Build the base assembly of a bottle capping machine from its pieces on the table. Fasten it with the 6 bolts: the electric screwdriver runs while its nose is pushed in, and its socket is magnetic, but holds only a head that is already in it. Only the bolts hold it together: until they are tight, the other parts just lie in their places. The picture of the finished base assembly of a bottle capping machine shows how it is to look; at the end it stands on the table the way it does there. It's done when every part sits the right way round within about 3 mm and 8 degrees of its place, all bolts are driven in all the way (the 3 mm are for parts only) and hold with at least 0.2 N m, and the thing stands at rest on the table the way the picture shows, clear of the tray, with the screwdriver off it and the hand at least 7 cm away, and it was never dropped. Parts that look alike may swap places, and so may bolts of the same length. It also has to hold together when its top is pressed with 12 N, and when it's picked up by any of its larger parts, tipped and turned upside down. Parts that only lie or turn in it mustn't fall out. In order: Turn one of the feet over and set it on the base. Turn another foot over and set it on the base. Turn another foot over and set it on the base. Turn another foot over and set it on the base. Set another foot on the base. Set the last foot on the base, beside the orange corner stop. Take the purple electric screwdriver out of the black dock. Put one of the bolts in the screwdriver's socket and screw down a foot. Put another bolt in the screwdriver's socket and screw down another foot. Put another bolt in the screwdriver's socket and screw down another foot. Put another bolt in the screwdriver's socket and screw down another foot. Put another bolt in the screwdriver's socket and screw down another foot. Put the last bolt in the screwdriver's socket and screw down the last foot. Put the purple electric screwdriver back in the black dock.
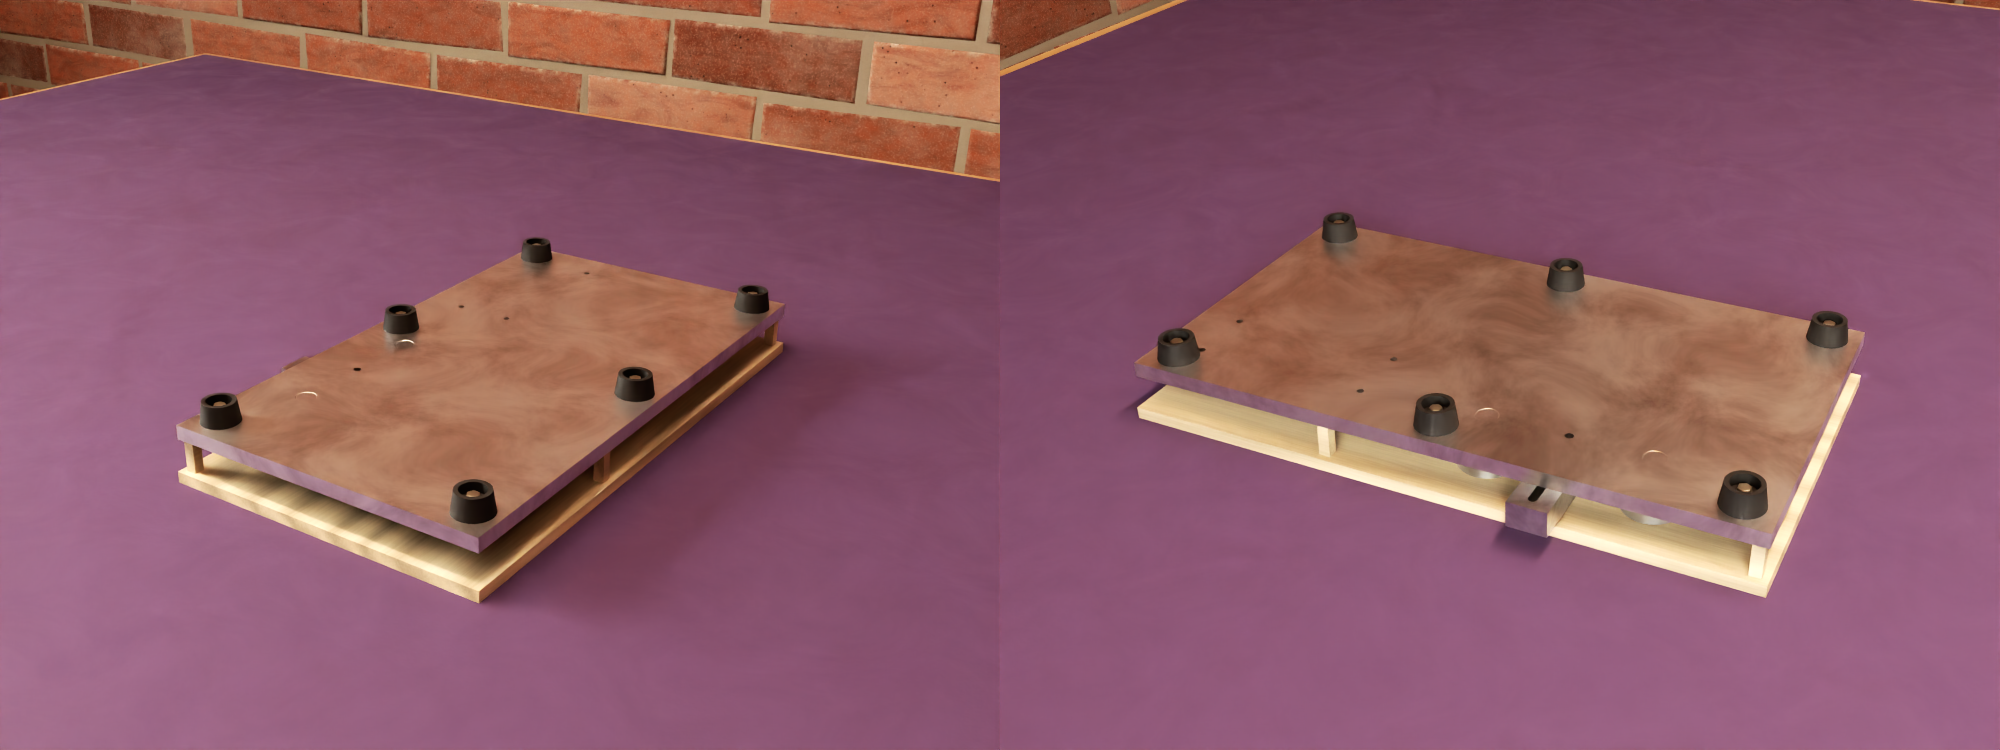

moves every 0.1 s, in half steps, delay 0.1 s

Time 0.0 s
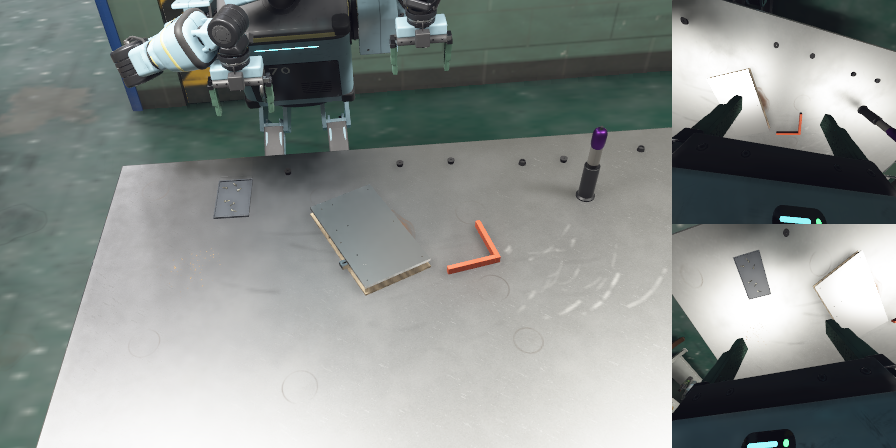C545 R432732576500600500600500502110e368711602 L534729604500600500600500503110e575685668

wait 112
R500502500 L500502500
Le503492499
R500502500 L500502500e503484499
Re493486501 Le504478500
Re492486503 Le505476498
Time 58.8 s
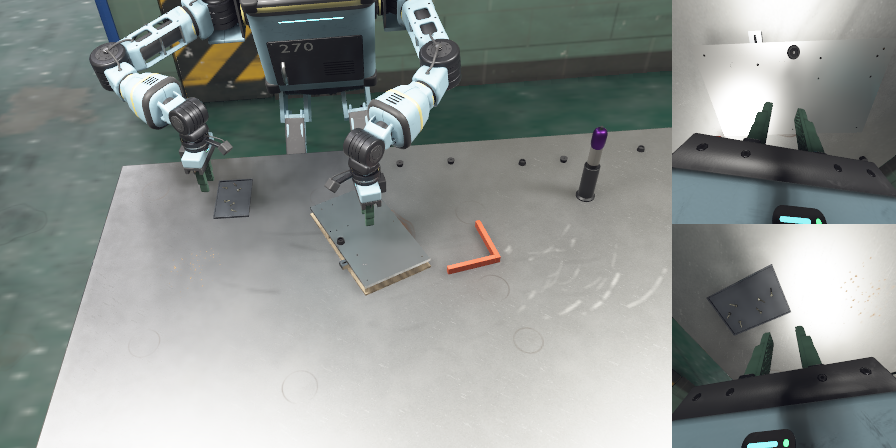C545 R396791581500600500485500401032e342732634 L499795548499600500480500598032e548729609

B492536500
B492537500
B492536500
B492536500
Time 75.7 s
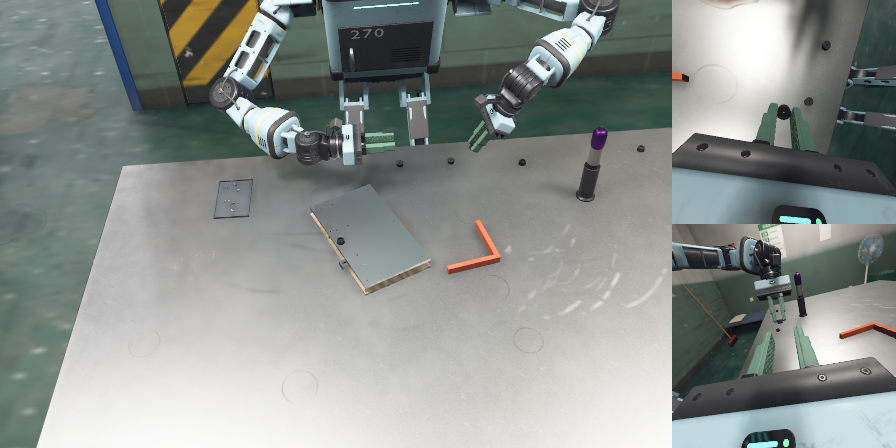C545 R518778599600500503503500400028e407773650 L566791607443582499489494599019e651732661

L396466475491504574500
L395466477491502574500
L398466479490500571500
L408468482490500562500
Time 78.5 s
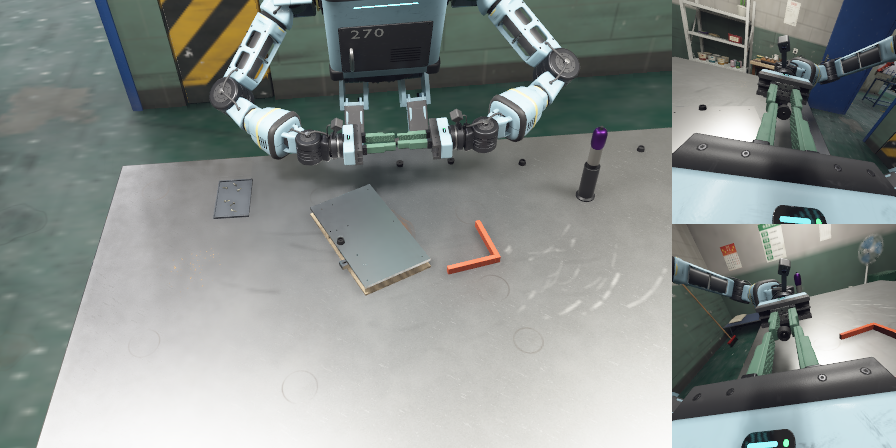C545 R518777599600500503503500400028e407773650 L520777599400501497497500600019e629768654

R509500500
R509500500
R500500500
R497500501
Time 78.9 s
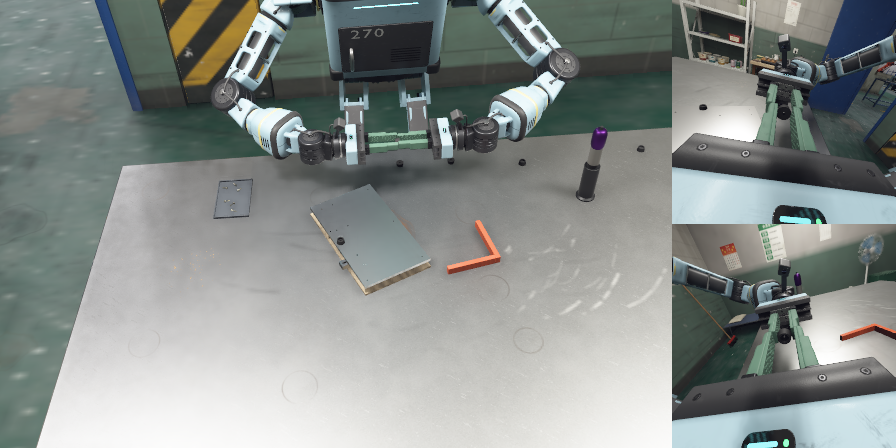C545 R520777599600500503503500400028e408773649 L520777599400501497497500600019e630768654

hold
hold
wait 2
R500500500500500500497
hold
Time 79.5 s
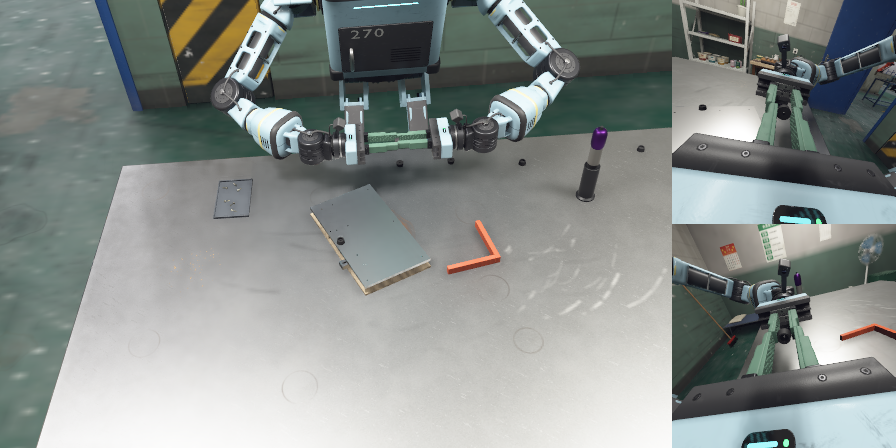C545 R520777599600500503503500400028e408773650 L520777599400501497497500600019e629768654

R500500500500500500497
hold
R500500500500500500497
hold
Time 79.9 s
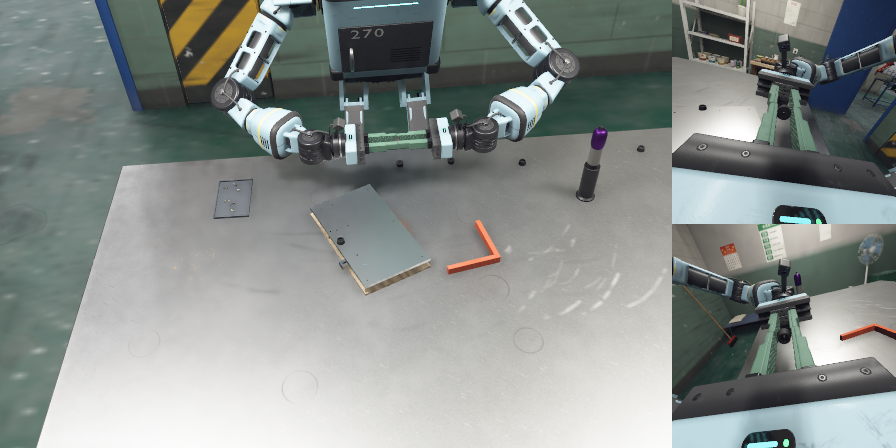C545 R520777599600500503503500400022e408773650 L520777599400501497497500600019e629768654

R500500500500500500497
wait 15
L500500500500500500513
hold
hold
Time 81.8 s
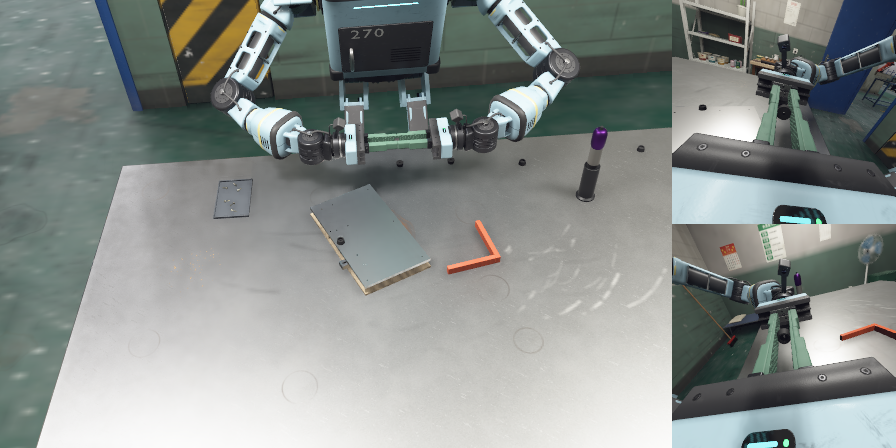C545 R520777599600500503503500400018e408773650 L520777599400501497497500600025e629768654

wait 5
L503502499
L513502500
R497500501 L526502502
R492502498500500504500 L544504507
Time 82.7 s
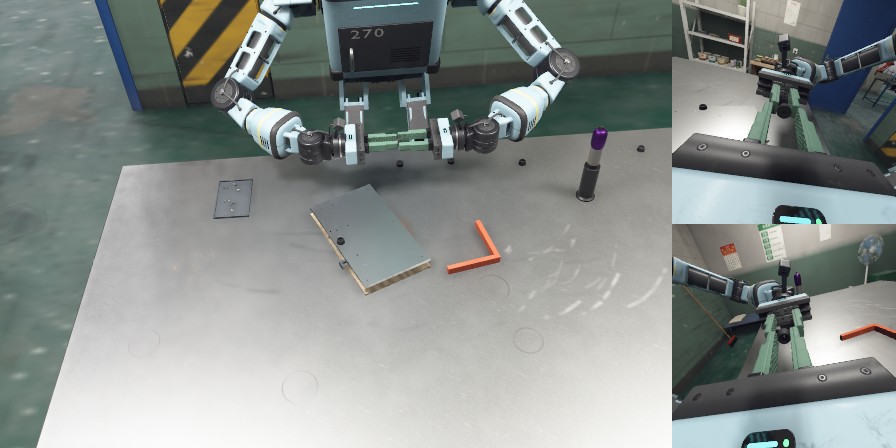C545 R520777599600500503503500400018e408773650 L521778599400501497497500600032e630768655

R488506492501500512500 L556508513
R490516481502500526500 L559516526
R492526467505502543500 L556526540500500496500
R494534454506502559500e503416437 L549534550503500486500
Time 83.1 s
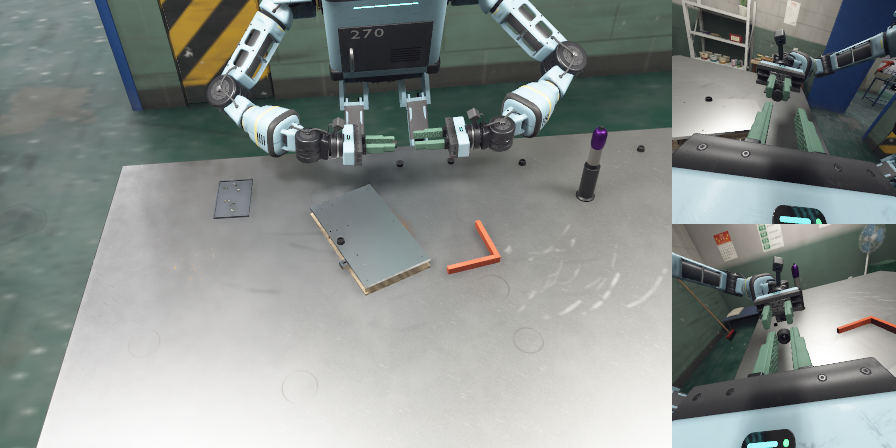C545 R518779597599510503503501400018e406768647 L532780602400501497497500600032e637767662

R495538448504502570500 L540536550505500473500
R498538447505504573500 L533538544506500454500
R496536446504506572500 L531536536507500438500
R491534448503506569500 L530532529509498435500
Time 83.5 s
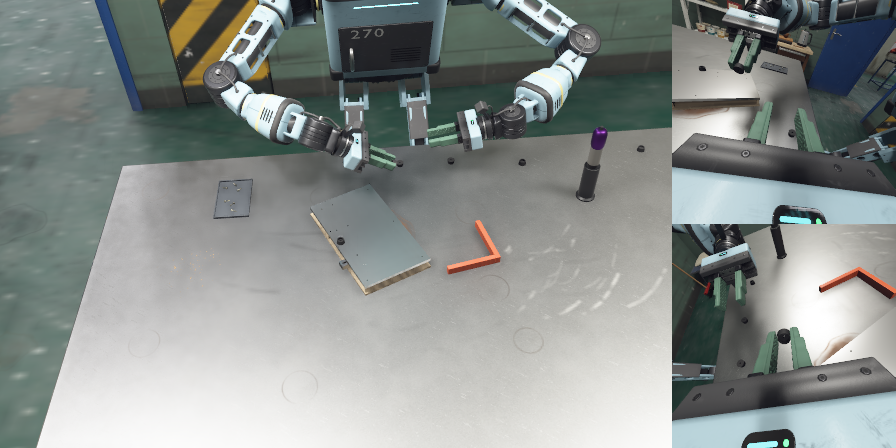C545 R517787586583556502499506400018e410748631 L541788613403522497496498600032e647757669

R490530450504506567500 L530528525508496437500
R489528452502506566500 L529528522508496437500e500430464
R490526450500506565500 L530532520508496432500
R490528450499508563500 L531536518507494429500
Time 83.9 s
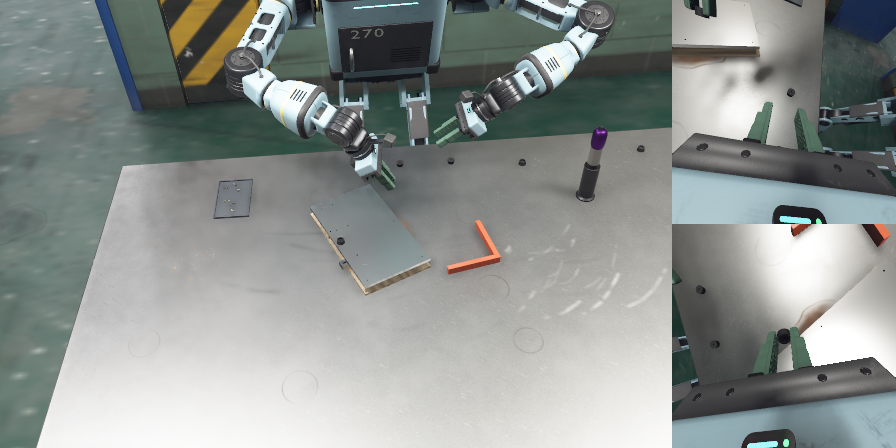C545 R514794575544590501492505400018e429732619 L548794619424565498492494600032e651740663

R490530454500506556500 L530538516507492429500
R494532463500504543500 L529538513505492429500
R498534474501502525500 L527534509504492430500
R499532484501500512500 L520526506503494443500
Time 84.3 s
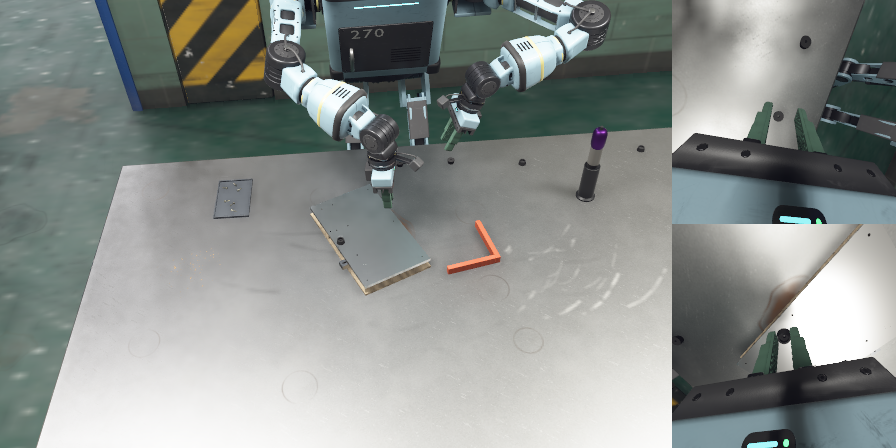C545 R512800564504600500486500401018e455728616 L554803623468595499485495599032e643734650

R500526491 L513518505501496460500e447494450
R502516496 L507512504501498476500
hold
hold
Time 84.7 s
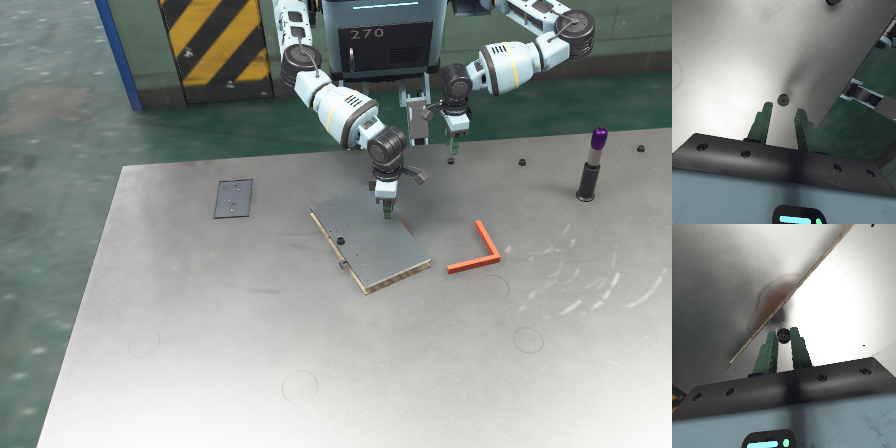C545 R512805561499600500485500401018e462732616 L558807624498600499480500598032e631733639

hold
L500500500
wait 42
R504502497
R508506497
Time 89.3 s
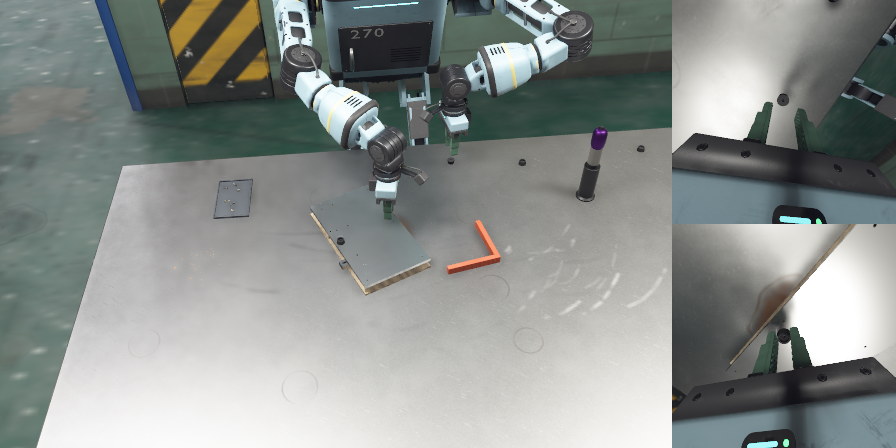C545 R512805562499600500486500401018e461732616 L558807624500600500480500598032e631733638

R510508498
R510508498
R508506497
R508506497
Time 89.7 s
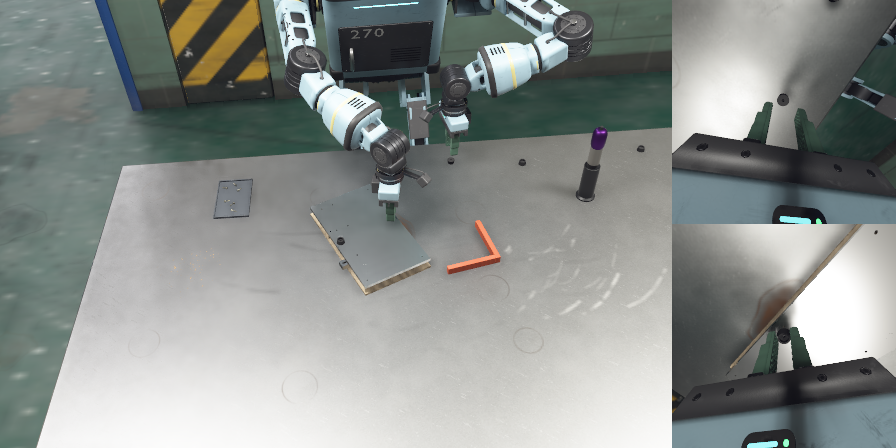C545 R514807561499600500486500401018e465733617 L558807624500600500480500598032e631733638

R507508499
R504508500
R501508498
R500510500
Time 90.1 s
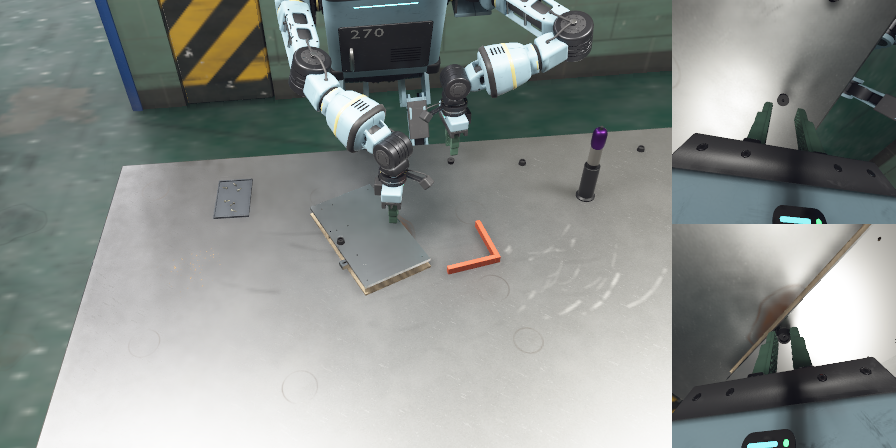C545 R515808561499600500485500401018e467734618 L558807624500600500480500598032e631733638

R500510500
R500508500
R500500500
hold
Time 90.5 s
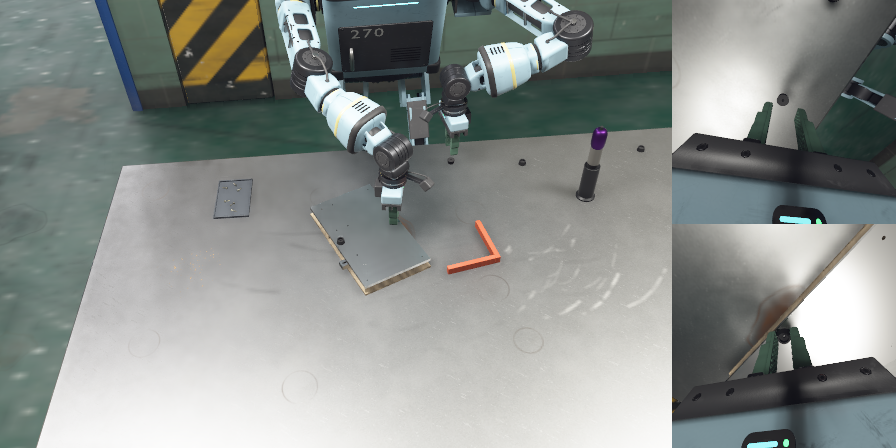C545 R515810561499600500486500401018e468735618 L558807624500600500480500598032e631733638

hold
hold
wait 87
R500500500500500500514
L500506500
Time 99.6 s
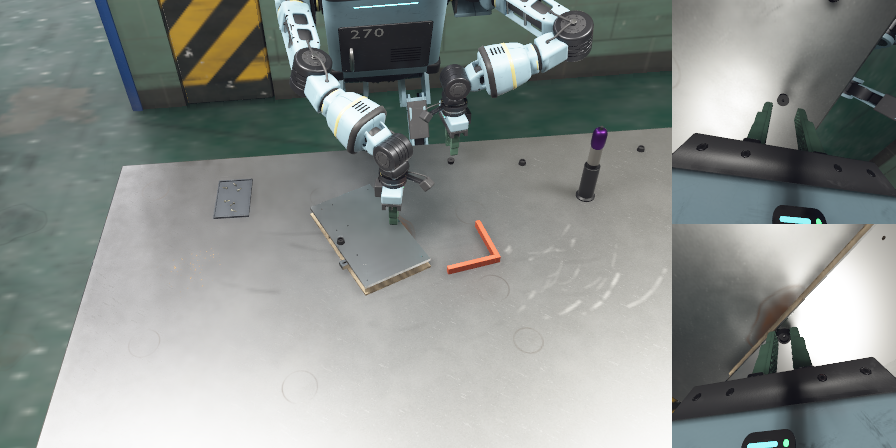C545 R515810561499600500486500401018e467735618 L558807624500600500480500598032e631733638

L501514498
L499522497
L498530499
L498532499
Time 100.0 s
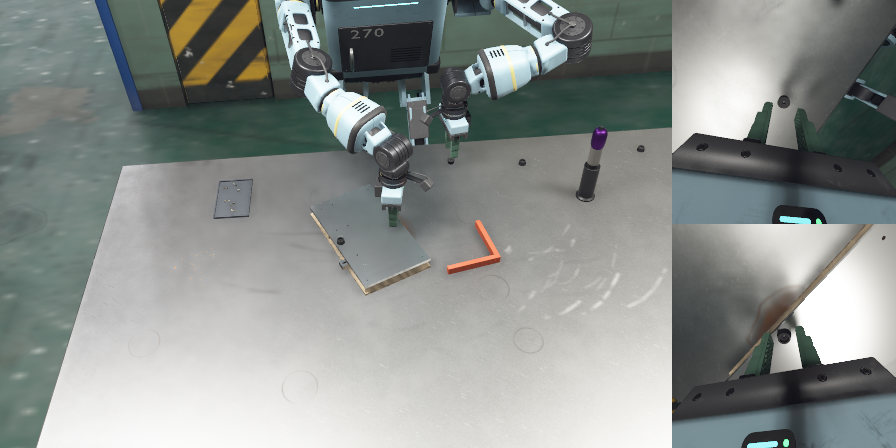C545 R515810561499600500486500401032e467735618 L558810623500600500480500598032e631735638

R500498500 L498528499
R500492500 L500520500
R502482501500502500497 L500512500
R501470503500500496500 L500506500
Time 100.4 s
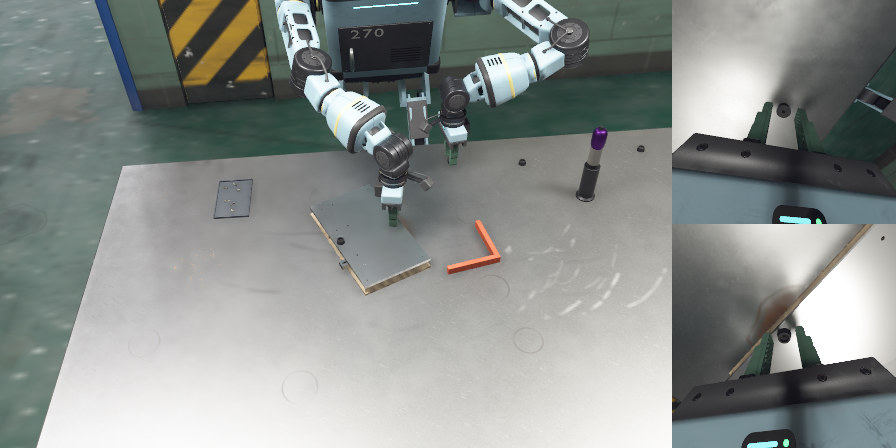C545 R515809561499600500486500401032e467735618 L557816623500600500480500598032e630738638

R499462506499498488500
R496466512499498475500
R496472521501496458500
R494476529502494445500
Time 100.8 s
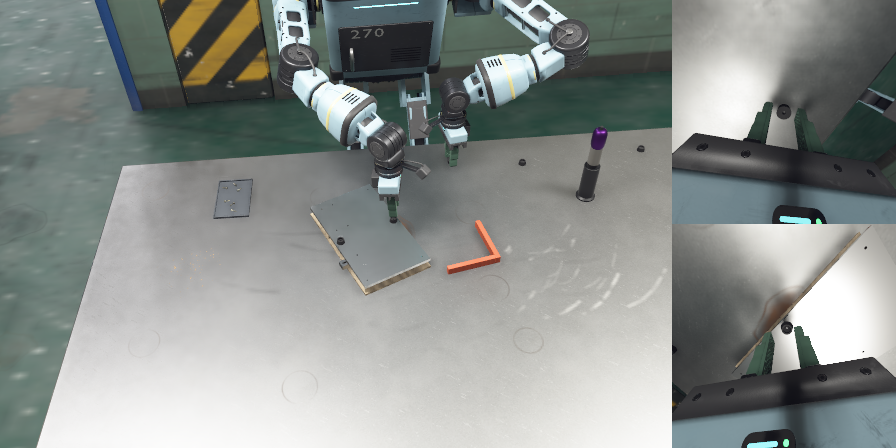C545 R515802562509600499486500401029e457730616 L558817623500600500480500598032e630738638

R493478535500492435503
R492476537500492430500
R492474534500494430500
R492474534498494429497
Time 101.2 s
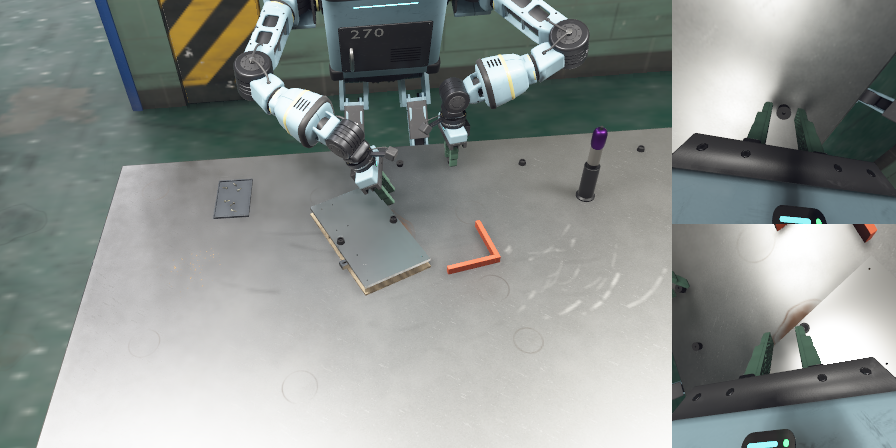C545 R514797568547588501492505400032e429738620 L557817623500600500480500598032e630738638

R489474535496496428500
R485472533496496428500
R483472532496496430500
R480472535495498435500
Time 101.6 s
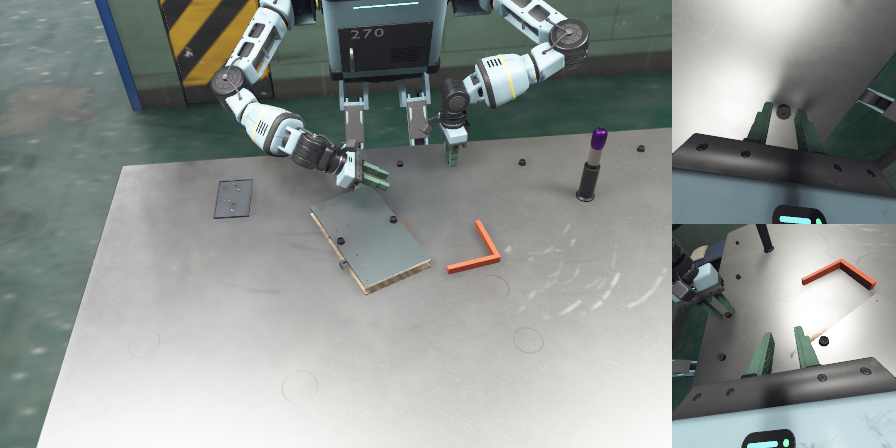C545 R512791576585552502499505400029e413756634 L557817623500600500480500598032e630738638

R475470539495500439500
R466468548496500455503
R458470559499500472500
R463472562e449500550
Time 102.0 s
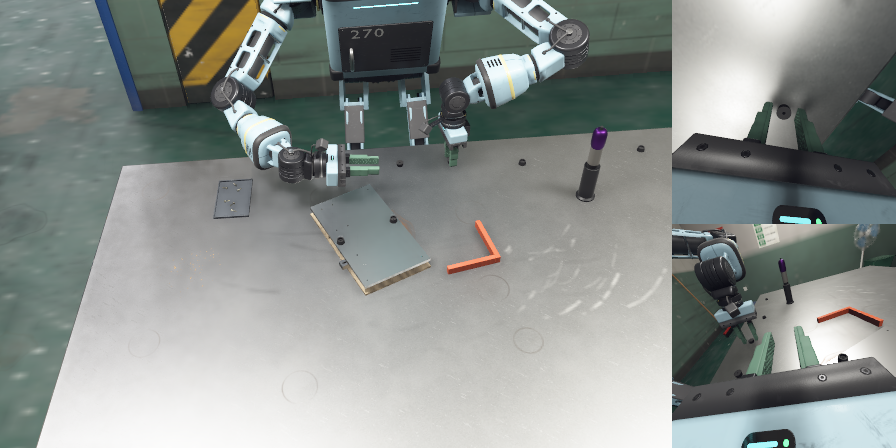C545 R506783586600506502502501400030e408771648 L558817623500600500480500598032e630738638

R475478557500498496497
R495484540
R511492522501500498500
R518496509
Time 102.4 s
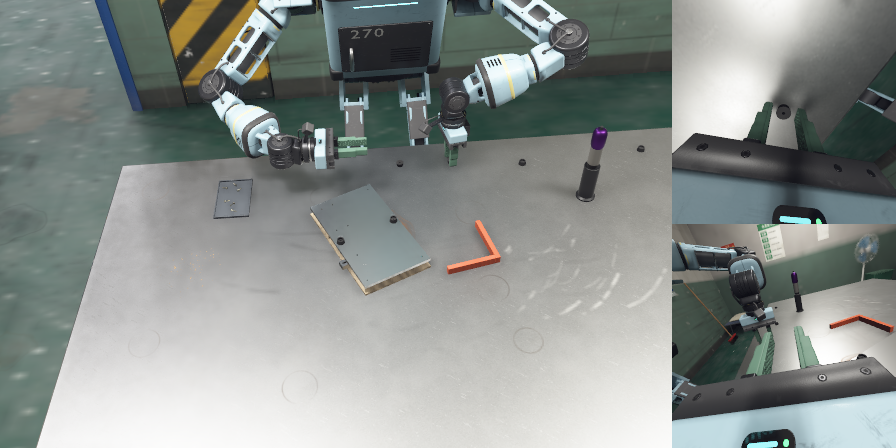C545 R501778598600501503503500400029e399771657 L557817623500600500480500598032e630738638

R516500504
R511500501
R504500500500500500503
hold
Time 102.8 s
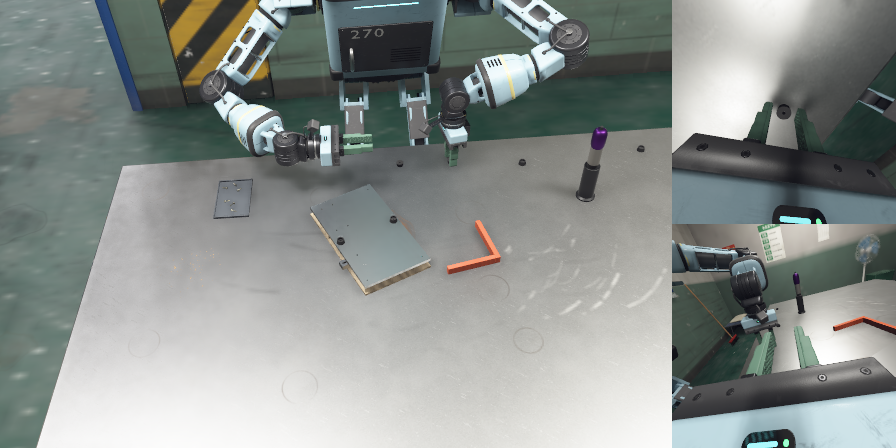C545 R504777599600500502502501400029e400771657 L558817623500600500480500598032e630739638

hold
hold
R500500500500500500503
R500500500500500500497
